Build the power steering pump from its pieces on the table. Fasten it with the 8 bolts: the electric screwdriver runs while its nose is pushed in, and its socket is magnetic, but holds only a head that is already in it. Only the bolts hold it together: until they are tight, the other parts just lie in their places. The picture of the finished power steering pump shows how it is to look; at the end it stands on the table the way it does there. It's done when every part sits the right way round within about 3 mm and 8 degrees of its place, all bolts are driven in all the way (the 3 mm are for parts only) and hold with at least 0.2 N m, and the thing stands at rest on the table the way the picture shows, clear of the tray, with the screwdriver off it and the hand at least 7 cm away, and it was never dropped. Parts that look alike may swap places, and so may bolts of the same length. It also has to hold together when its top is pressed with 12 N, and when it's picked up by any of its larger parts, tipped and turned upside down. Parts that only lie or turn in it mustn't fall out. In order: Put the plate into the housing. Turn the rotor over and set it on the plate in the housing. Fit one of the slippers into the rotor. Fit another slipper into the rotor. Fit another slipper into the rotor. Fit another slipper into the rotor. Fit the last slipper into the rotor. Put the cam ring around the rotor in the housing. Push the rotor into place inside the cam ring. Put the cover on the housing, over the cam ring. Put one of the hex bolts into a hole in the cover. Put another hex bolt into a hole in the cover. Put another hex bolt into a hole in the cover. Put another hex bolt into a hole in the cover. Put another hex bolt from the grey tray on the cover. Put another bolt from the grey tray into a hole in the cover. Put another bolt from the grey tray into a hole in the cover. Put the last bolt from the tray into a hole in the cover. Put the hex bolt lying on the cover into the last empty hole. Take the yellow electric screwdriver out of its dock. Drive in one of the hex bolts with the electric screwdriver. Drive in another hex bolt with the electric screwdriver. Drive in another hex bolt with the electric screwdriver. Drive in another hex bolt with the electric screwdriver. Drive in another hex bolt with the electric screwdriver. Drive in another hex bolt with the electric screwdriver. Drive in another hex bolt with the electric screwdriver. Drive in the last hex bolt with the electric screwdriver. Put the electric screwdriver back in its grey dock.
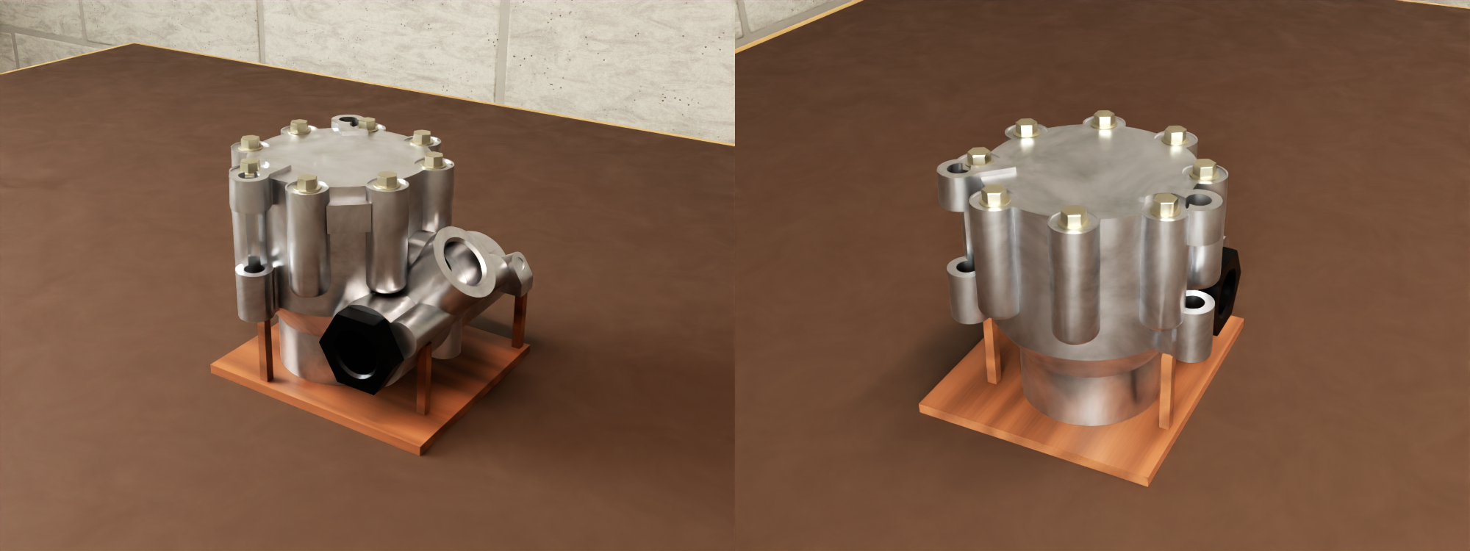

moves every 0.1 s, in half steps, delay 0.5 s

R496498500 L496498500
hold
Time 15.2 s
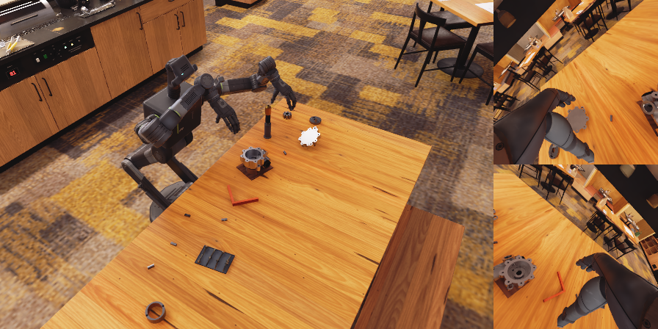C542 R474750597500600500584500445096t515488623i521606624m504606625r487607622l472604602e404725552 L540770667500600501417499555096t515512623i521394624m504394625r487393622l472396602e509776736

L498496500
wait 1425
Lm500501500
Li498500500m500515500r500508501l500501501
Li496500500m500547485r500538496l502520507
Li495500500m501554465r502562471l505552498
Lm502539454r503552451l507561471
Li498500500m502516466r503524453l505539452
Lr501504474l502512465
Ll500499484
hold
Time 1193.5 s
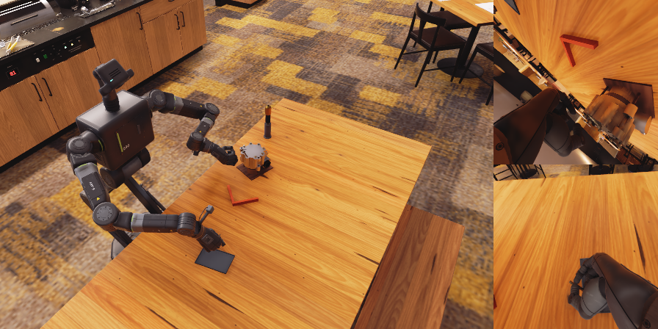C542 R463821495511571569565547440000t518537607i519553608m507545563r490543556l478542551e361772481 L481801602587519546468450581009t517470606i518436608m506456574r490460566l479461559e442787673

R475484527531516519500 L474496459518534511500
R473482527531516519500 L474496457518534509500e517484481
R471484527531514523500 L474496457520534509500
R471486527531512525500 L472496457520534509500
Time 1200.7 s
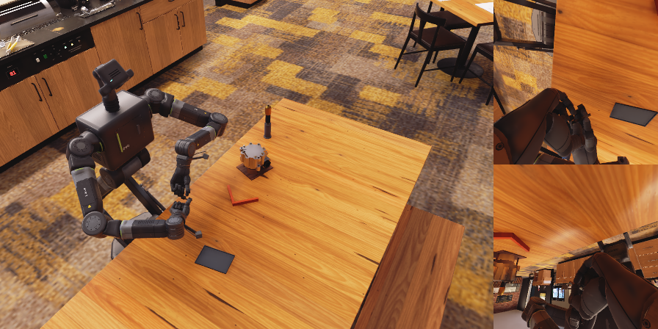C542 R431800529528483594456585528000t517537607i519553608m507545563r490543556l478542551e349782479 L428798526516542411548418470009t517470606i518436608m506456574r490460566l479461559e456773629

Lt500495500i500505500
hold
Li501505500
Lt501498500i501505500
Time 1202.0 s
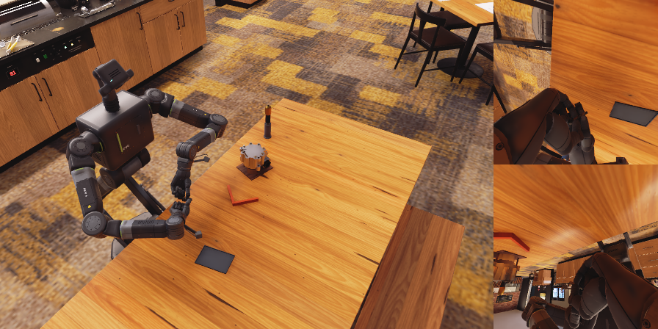C542 R431800529528483594456585528000t518537607i519553607m507545563r490543556l478542551e349782479 L428799524516542411549418470000t517463606i519443608m507456574r490460566l479461559e456773628

Ll501500497
Lt501496498m500500497r500500497
Rt500505497 Lm500500497r500500497l501499498
Lm500500497l500500498
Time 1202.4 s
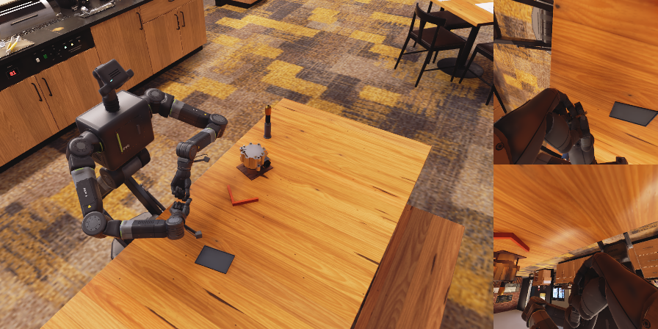C542 R431800529528483594456585528000t518537607i519553607m507545563r490543556l478542551e349782479 L428799524516542411549418470000t517461607i519442608m507456574r490460566l479461559e456773628

Lm500500497r500500497l500500498
Lm500500497l500500498
Lm500500497r500500497l500499498
Lm500500497l500499498
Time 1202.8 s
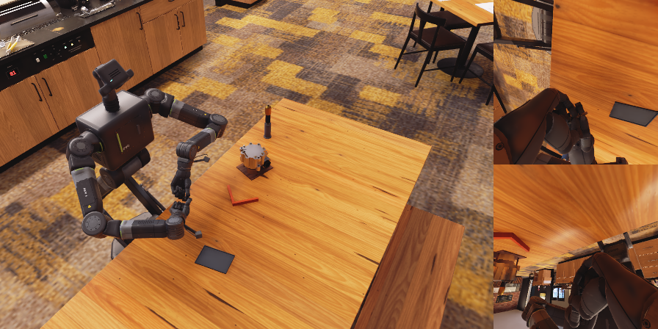C542 R431800529528483594456585528000t518537607i519552608m507545563r490543556l478542551e349782479 L428799524516542411549418470000t518460605i519444607m507456571r490460562l479461556e456773628

Rt500504498 Lm500500497r499499498
Rt500502499i500498499 Lm500499498l500499499
Rt500499500i500501500 Lr500499499
Lm500499499r500499499l500499499
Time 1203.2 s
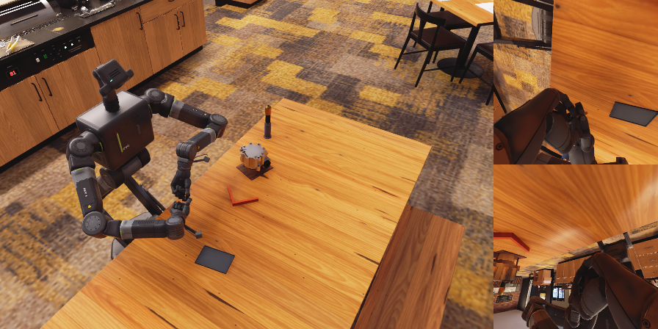C542 R431800529528483594456585528000t518537607i519553608m507545563r490543556l478542551e349782479 L428799524516542411549418470000t518460606i519444607m507456567r491460559l479460553e456773628

Rt500498500i500502500
Rt500497500i500503500 Lr500498499
Rt500496500i500504500
Rt500493500i499509500m500499505r500498503l500500502 Li500504498
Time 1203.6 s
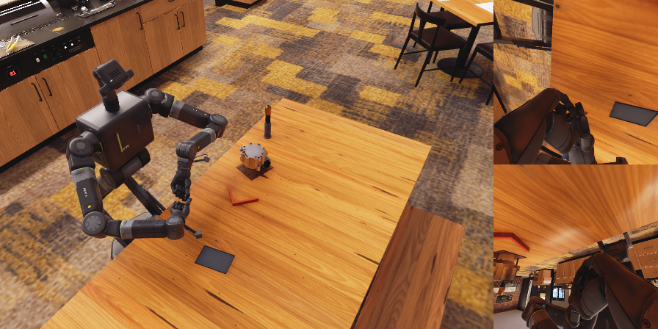C542 R431800529528483594456585528000t518537607i519553608m507545563r490543556l478542551e349782479 L428799524516542411549418470000t518460606i519444607m507455563r490459557l479459552e456773628

Rt500496500m500499506r500498506l501498505
Ri499505500m500500506r500498506l500499503
Rm500500506r500500502l501498505
Rm500500505r500500502l500499504
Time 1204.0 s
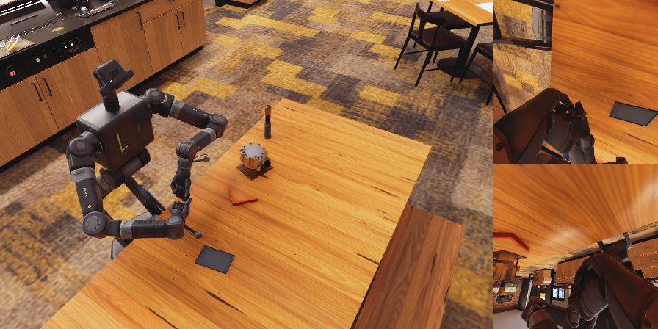C542 R431800529528483594456585528000t518535607i519555608m507545563r490543556l478542551e349782479 L428799524516542411549418470000t518460606i519444607m507455563r490457556l478458551e456773628

Rr500500502l501499503
R498498500r500499503l500500502
R498498496m500500501r500500502
R495500488r500500502
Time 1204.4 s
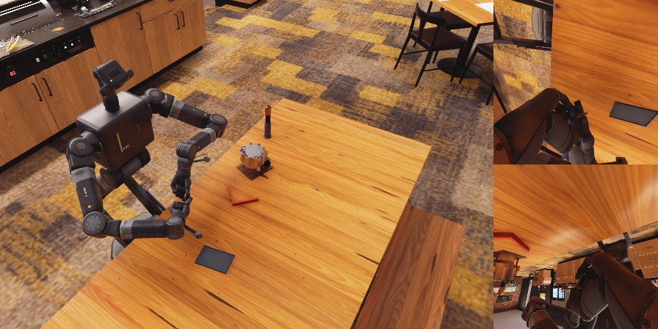C542 R431800529528483594456585528009t518530607i518563608m507544569r490540562l478540555e349782479 L428799524516542411549418470000t518460606i519444607m507455562r490457556l478458551e456773628

R493502478
R488506463 L498496508
R486508449 L495492516
R486508455 L495490516
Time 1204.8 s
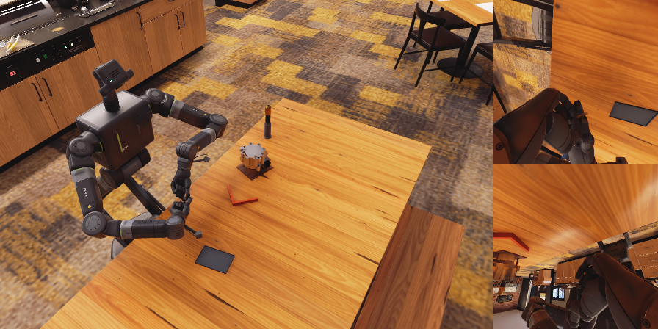C542 R431800529528483594456585528009t518530607i518564608m507544573r490540564l479539559e349782479 L428799524516542411549418470000t518460606i519444607m507455562r490457556l478458551e456773628

hold
R496500496
L500498502
R500498502
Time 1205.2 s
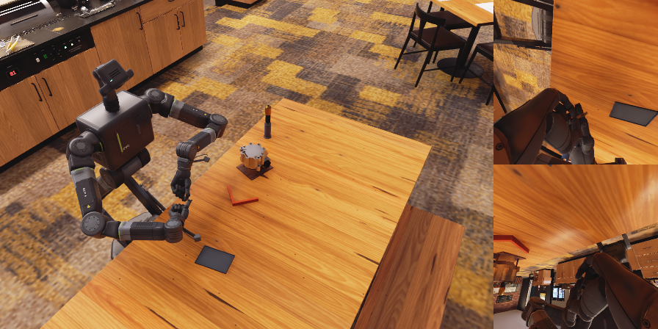C542 R430802523528483594456585528009t518530607i518564608m507544574r490540566l479539560e348781478 L428798525516542411549418470000t518460606i519444607m507455562r490457556l478458551e456773629

hold
B500502500
B500509500
B500520500
B500532500
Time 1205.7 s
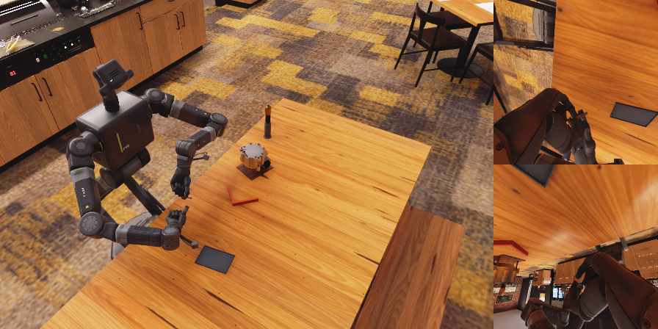C542 R428803518528483594456585528009t518530607i518564608m507544574r490540566l479539560e348781478 L428798526516542411549418470000t518460606i519444607m507455562r490457556l478458551e456773629

Lt500497499 B499542500
B499550499
B499558499
B500563499
R498498500 B499567500
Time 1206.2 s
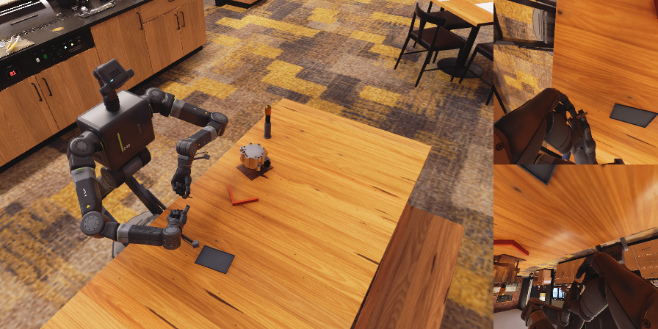C542 R431803522528483594456585529009t518530607i518564608m507544574r490540566l479539560e352781484 L430798530516542411549418470000t518460606i519444607m507455562r490457556l478458551e460773636

B499569500
B499569500
B500567499
B499562499
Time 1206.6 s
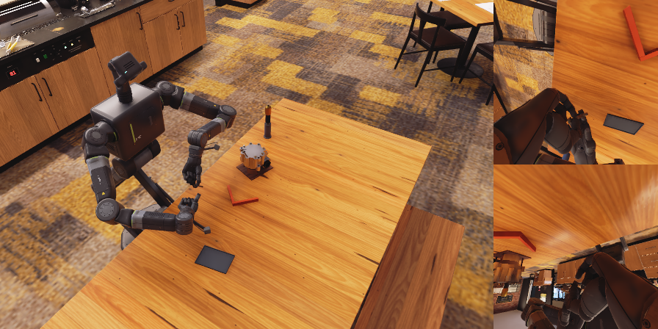C542 R442803542529483594456585528009t518530607i518564608m507544574r490540566l479539560e364781504 L442798549516542411549418470000t517461606i519445607m507455562r490457556l478458551e473773655

Lt501496498 B499556500
B499548500
B500540500
B500529499
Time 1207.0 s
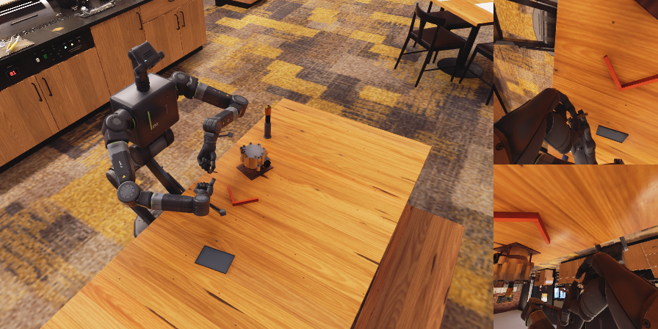C542 R458802566529483594456585528009t518530607i518564608m507544574r490540566l479539560e378781528 L457798574515542410549418470000t517461606i519445607m507455562r490457556l478458551e488773679

B500518500
hold
hold
hold
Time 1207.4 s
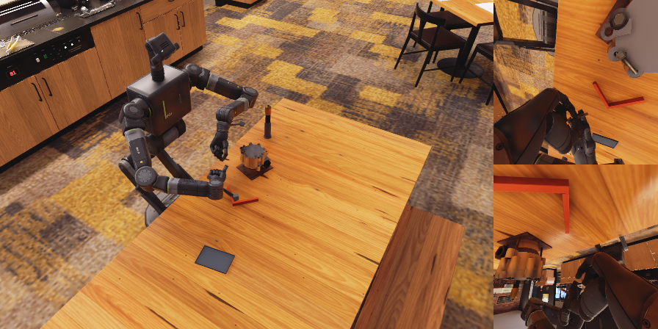C542 R469802585529484594456585528009t518530607i518564608m507544574r490540566l479539560e389781546 L469798593515542410549418470000t517460606i519445607m507455562r490457556l478458551e499773697

hold
hold
hold
hold
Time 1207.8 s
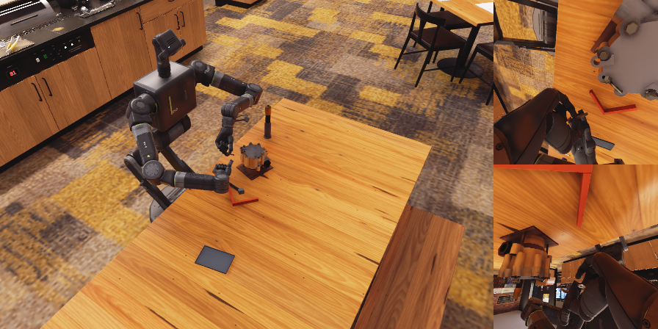C542 R473802591529483594456585528009t518530607i518564608m507544574r490540566l479539560e392781550 L473798599515542410549418470000t517460606i519445607m507455562r490457556l478458551e501773701

hold
hold
hold
hold
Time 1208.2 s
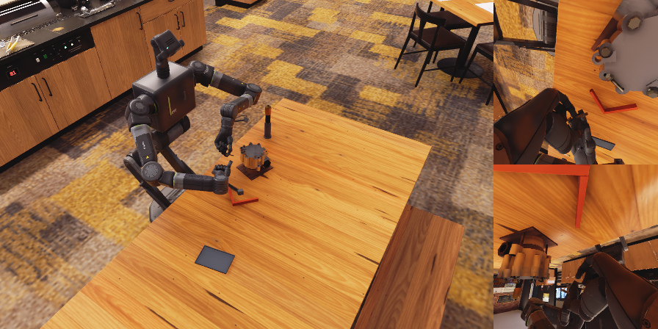C542 R473803590529483594456585528009t518530607i518564608m507544574r490540566l479539560e392781550 L472798598515542410549418470000t517460606i519445607m507455562r490457556l478458551e501773701

hold
hold
hold
hold
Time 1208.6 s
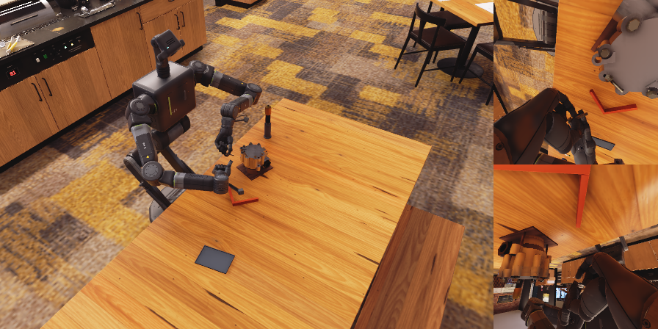C542 R473802590529483594456585528009t518530607i518564608m507544574r490540566l479539560e392781550 L472798598515542410549418470000t517460606i519445607m507455562r490457556l478458551e501773701

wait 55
Li500503499
hold
hold
Lt501496498i501504498
hold
hold
hold
hold
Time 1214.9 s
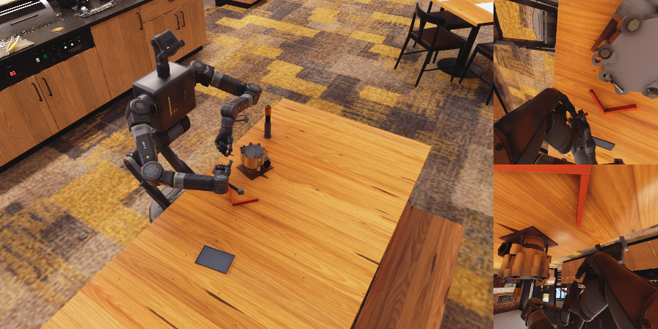C542 R473803590529483594456585528009t518530607i518564608m507544574r490540566l479539560e392781550 L472798598515542410549418470000t517460606i519444607m507455562r490457556l478458551e501773701

hold
hold
hold
hold
